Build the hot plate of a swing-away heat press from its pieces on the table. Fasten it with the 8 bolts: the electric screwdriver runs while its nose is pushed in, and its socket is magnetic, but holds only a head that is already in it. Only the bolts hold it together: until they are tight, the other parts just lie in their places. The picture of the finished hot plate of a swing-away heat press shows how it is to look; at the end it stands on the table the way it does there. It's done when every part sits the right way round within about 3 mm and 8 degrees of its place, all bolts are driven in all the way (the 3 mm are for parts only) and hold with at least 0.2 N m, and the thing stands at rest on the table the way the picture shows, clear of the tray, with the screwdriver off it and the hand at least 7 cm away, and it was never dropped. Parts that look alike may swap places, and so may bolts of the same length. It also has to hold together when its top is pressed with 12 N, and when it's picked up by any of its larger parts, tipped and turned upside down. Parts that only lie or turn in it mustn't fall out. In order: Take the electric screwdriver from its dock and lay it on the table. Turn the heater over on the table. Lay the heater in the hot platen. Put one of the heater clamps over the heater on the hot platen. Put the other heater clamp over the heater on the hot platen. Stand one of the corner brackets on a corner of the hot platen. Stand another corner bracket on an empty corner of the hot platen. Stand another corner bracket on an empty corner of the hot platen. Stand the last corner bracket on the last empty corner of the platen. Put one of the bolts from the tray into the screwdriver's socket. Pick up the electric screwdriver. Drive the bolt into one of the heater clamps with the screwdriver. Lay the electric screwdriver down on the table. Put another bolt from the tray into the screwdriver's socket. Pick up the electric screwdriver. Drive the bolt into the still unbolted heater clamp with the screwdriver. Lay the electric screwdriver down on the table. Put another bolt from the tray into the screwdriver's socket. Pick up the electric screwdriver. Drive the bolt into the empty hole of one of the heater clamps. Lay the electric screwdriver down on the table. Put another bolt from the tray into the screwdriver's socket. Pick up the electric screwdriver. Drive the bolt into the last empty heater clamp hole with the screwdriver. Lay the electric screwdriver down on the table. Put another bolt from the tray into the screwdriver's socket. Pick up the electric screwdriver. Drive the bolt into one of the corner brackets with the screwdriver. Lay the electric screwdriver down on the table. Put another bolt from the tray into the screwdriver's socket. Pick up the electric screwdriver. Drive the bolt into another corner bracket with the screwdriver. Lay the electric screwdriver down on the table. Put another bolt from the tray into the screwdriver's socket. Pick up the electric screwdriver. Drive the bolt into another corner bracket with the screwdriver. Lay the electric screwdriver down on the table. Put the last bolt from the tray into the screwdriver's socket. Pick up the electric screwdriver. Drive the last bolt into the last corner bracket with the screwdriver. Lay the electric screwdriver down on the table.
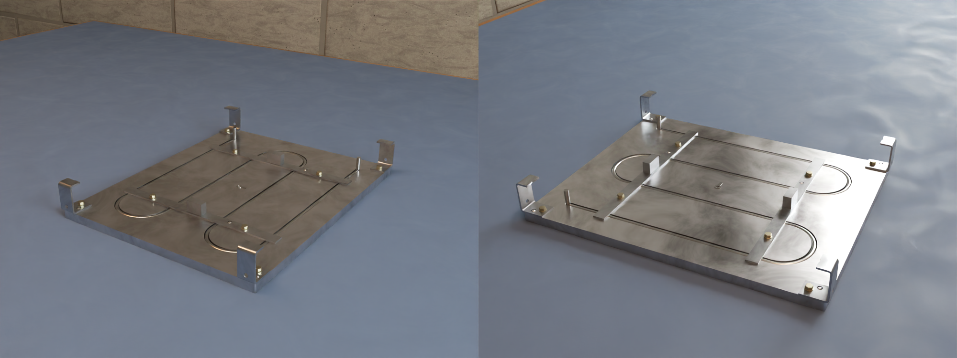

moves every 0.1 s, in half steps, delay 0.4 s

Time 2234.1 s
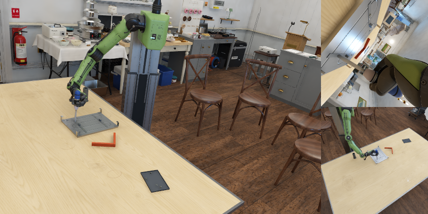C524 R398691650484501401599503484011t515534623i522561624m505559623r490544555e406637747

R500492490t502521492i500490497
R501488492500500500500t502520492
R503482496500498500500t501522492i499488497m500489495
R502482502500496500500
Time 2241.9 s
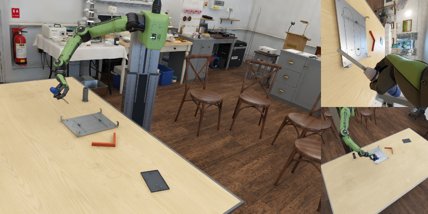C524 R368686654465569436589502454007t515537623i523559624m507558623r490543556e384604745

R479516527514532488500m499489494
R481514527512532488500
R481512529512534488500
R483512530510534488500
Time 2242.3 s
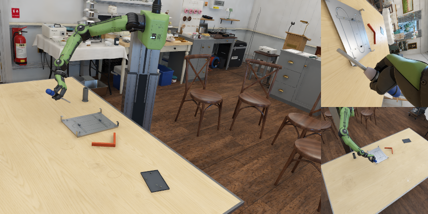C524 R363690660459579454577502436007t515537623i523559624m507558623r490543556e383602745

R483512530508534487500
R484512532508534489500
R484512532508534489500
R486512532506536489500
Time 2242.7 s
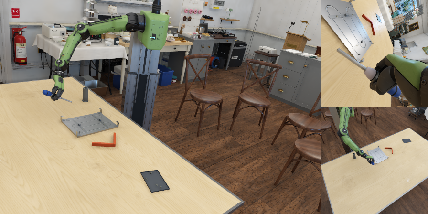C524 R359694667458586472559503419007t515537623i523559624m507558623r490543556e382600746

R486512532506536489500
R486512532506534489500
R486512534504534489500
R488512534502536488500t501520492
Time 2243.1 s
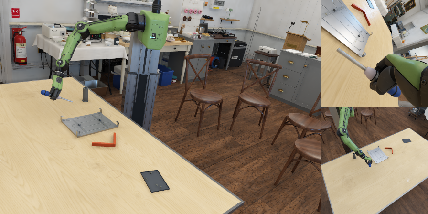C524 R355697674460591487538503407007t515537623i523559624m507558623r490543556e382598747

R490510535502536490500
R490508535502536490500
R490508535500536490500
R492508535500536490500
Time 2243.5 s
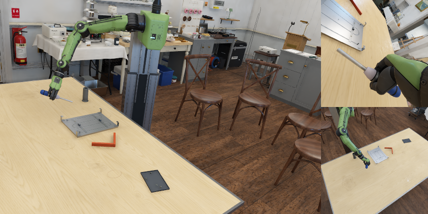C524 R353700682467594499513504401007t515537623i523559624m507558623r490543556e381597748

R492508537499536492500
R493506531499530494500
R494504525499522494500
R496504522499518496500
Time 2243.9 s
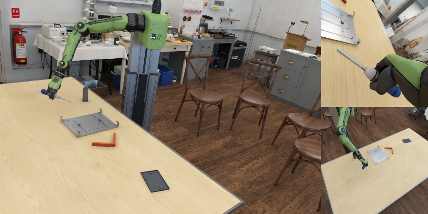C524 R351703689475597508487505401007t515537623i523559624m507558623r490543556e381596749

R497502520499518496500
R497502518499518496500
R495502517498518498500
R497502520498518498500
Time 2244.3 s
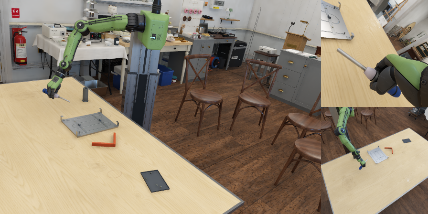C524 R350705696482598511468505405007t515537623i523559624m507558623r490543556e381596751

R499502520497518495500
R499502518497518495500
R497502520496518497500
R497502520496518497500
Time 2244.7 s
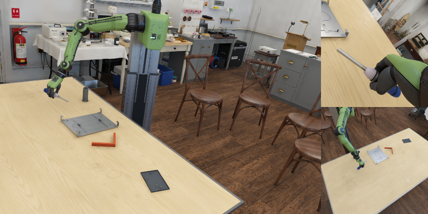C524 R349706700486598512456505410007t515537623i523559624m507558623r490543556e380595752

R497502520496518497500
R496502522496518497500
R498502522496518497500
R499502520496518497500
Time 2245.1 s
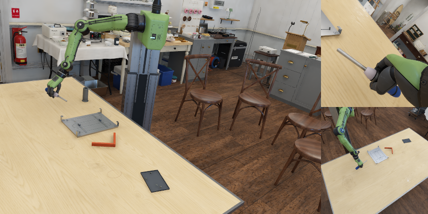C524 R349706704490599512444504417007t515537623i523559624m507558623r490543556e380595753

R499500520496518497500
R499500520496518497500
R497500520496516497500
R496500522496516497500
